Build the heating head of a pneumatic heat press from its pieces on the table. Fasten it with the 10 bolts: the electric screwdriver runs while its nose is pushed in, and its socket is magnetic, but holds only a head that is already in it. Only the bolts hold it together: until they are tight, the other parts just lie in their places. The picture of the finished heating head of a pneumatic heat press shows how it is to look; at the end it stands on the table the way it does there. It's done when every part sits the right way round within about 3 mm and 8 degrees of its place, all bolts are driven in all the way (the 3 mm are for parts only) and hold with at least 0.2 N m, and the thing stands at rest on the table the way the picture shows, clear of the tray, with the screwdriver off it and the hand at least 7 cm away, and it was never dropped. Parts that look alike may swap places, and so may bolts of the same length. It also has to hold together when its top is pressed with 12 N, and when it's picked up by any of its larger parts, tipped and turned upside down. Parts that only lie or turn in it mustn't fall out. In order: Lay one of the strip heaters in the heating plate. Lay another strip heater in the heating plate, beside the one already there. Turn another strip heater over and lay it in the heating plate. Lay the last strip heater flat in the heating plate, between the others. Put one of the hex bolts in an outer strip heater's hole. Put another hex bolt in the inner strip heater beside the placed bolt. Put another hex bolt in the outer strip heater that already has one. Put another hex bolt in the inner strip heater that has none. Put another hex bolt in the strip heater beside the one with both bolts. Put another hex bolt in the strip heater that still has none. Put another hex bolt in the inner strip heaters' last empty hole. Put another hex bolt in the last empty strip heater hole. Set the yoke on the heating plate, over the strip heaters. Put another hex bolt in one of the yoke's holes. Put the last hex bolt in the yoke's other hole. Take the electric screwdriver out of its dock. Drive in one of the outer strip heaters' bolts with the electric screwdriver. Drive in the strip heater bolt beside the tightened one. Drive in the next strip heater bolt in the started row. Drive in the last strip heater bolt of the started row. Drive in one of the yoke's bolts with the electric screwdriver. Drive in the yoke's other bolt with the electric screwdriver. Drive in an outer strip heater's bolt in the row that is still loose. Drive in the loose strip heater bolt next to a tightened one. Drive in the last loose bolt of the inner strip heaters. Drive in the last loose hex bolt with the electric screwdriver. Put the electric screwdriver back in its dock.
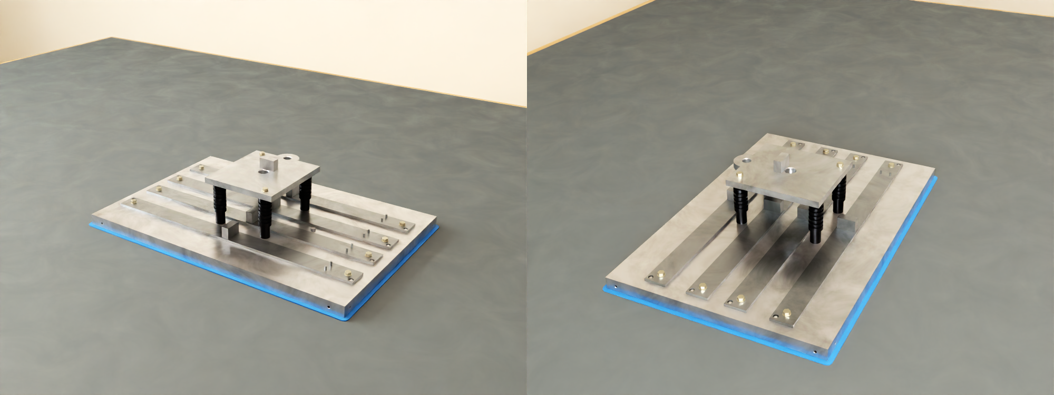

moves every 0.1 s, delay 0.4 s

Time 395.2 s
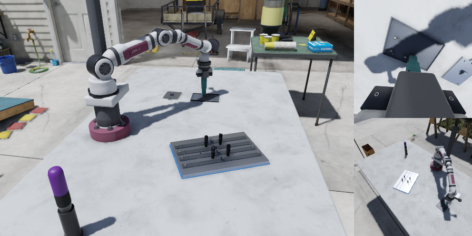C528 R532644596500600497401500485000

R501496501494496500500
R501496502492495499500
R501496502492494499500
R501497501494496499500
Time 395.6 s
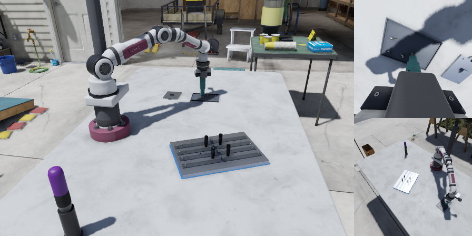C528 R531644596500600497401500489000

hold
hold
hold
hold
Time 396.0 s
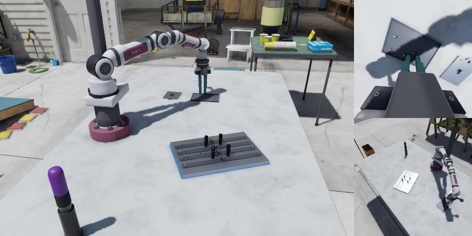C528 R531642597502599488402500482014

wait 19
R500501500500499500503
R499504501500495500500
R499507501500492500500
R499506501500494500495
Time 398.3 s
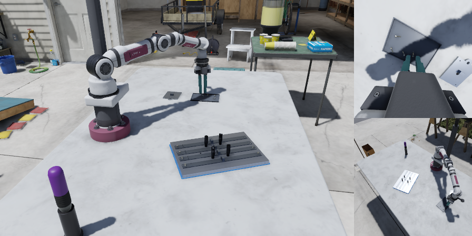C528 R531642597503599485402500481014

R499505500
R500504500
R501503500
R500502499
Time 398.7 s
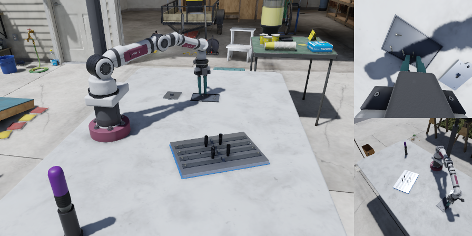C528 R531644597504599485403500474017

R500502499
R500502500
hold
R500502500500500500488
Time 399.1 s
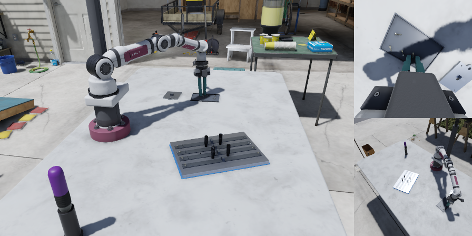C528 R531645597504599485404500473012

hold
hold
hold
hold
hold
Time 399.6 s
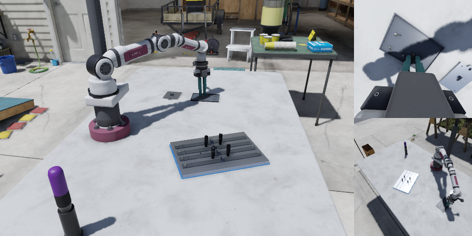C528 R531645597504599485404500473012

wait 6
R501500500
R501497500
R503491497499497500500
R508486491498492499500
R513484484496486498500
R519483475494479497500
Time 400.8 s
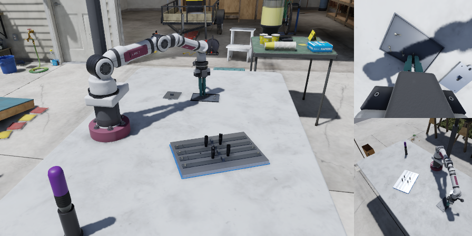C528 R531645597504599485404500473006

R523485468492474496500
R526489463489470497500
R526493461486469498500
R525494459485469499500
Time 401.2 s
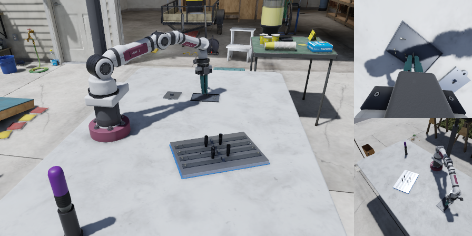C528 R535641593507598484407500463006

R523494457484469500500
R522494455482470502500
R520495455480471503500
R519495455479472505500
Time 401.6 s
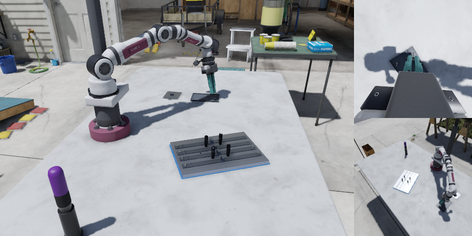C528 R546635579520595476430496429006

R517496455479473507500
R515496454478474508500
R514497454477475510500
R513497455476477512500
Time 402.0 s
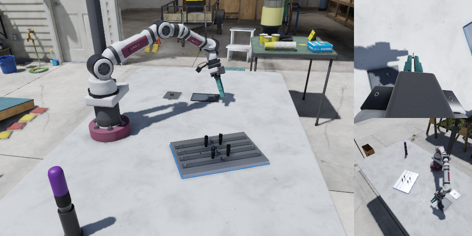C528 R557633561531588465467475409006

R512497455476478513500
R510497456476479514500
R508496456476480516500
R506496455476482518500
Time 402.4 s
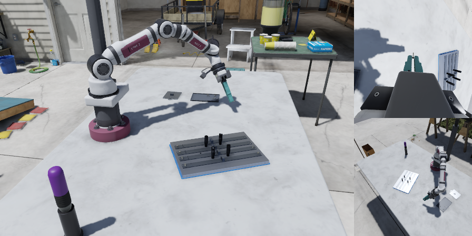C528 R564631544537580452507446416006

R505497455476483520500
R503499455476485521500
R501500455476486522500
R499502456477487523500
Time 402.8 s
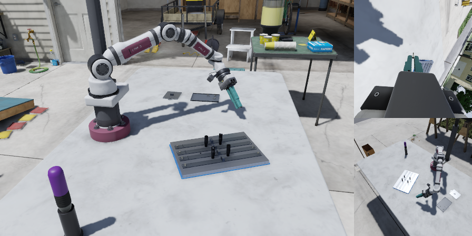C528 R569630527539569439542428445006

R497502457478489524500
R496502457478490525500
R495502458479491526500
R494503459479493527500
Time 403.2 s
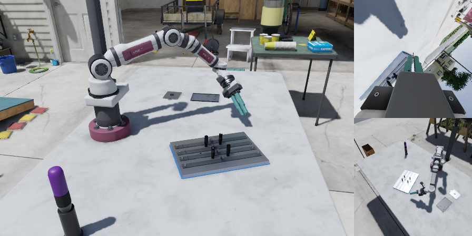C528 R571631509535557426572433483006

R494505463482495525500
R495508470485496521500
R496511478489497516500
R498512487493498510500
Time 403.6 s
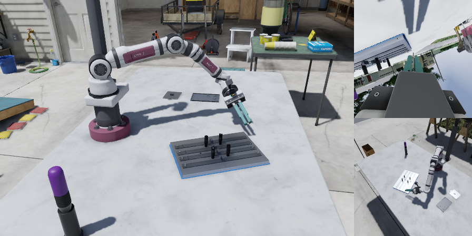C528 R570633491529544415592463512006

R499510495
R500507499499500501500
R500504500
R500502500
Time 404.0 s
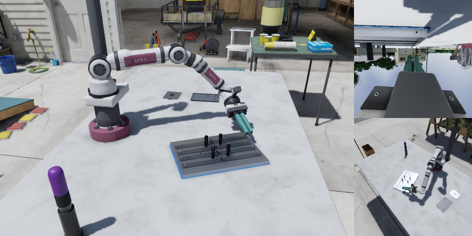C528 R567637478522533408597496523006

hold
hold
hold
hold
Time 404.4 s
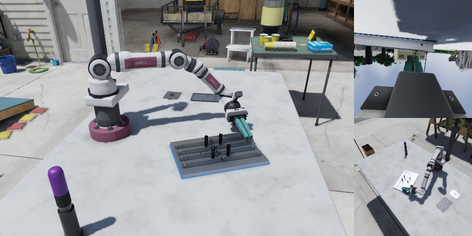C528 R567640477522531407597501523006

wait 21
R500502500500500499500
R500503500
R500503500
R500502500
R500502500
hold
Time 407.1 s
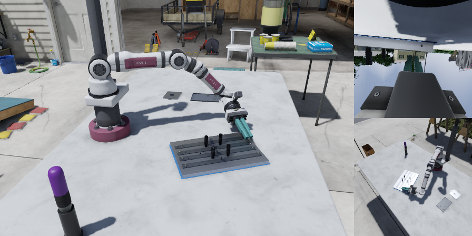C528 R567641477522531407597500523006

R500501500
R499501500
hold
hold
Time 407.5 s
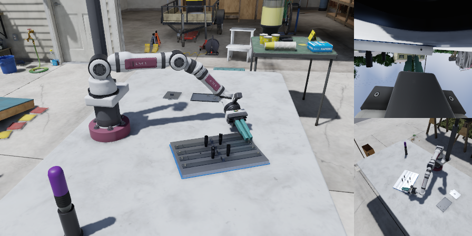C528 R567642477522531407597500523006

hold
R499501499
hold
R500501499
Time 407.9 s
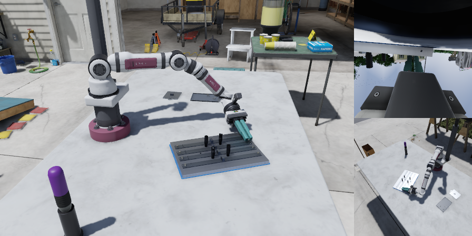C528 R567642477522531407597500523006

hold
R500500500
R500500501
hold
R501501500
